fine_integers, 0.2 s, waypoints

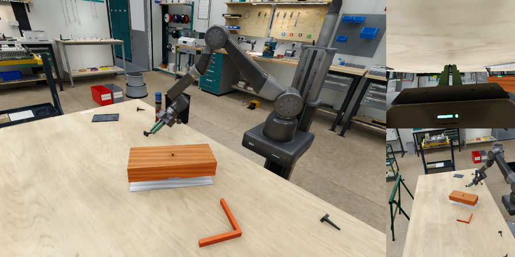R 475 -483 34, 82 -7 -57, 4 100 -5, 7. Base. Camera 979 290 552, -64 -61 -48, -72 70 7
47533,-48272,3407,165,21771,-820,704,0,0,0

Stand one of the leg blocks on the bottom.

48010,-45643,4799,-3437,21522,-1277,46,5,-4,-5
